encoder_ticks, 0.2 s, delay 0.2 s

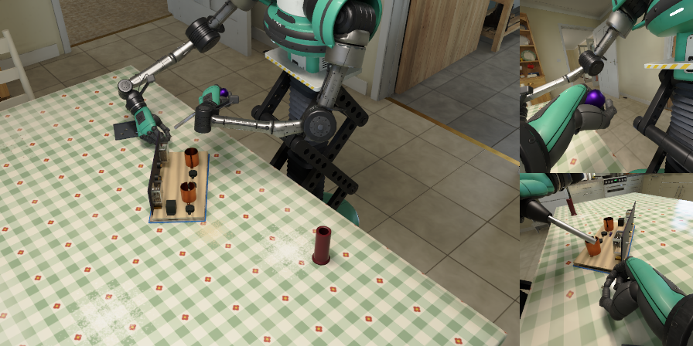R joints 36 26 -32 52 92 -85 -49, 435 -161 25, -57 34 -75, 51 86 0, 0, tips 18 38 106, 19 51 108, 7 44 68, -10 41 61, -21 40 55. L joints 25 12 -40 87 100 -95 -51, 259 -65 157, -69 -28 -67, 15 85 -51, 0, tips 35 -63 103, 20 -36 69, 5 -35 70, -9 -31 66, -21 -29 64. Torso joints 318. Base. Camera 989 1219 1069, -43 -64 -63, -83 56 -1
2456,2346,1687,2639,3094,1078,1490,0,18,38,106,19,51,108,7,44,68,-10,41,61,-21,40,55,2328,2185,1597,3033,3185,971,1465,0,35,-63,103,20,-36,69,5,-35,70,-9,-31,66,-21,-29,64,318,0,0,2048

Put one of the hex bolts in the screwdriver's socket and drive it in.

2456,2347,1687,2640,3094,1078,1490,0,18,40,105,19,49,106,7,44,68,-10,41,61,-21,39,56,2371,2171,1471,2926,3189,992,1335,0,34,-65,102,21,-46,57,6,-42,57,-10,-40,50,-22,-39,45,318,0,0,2048
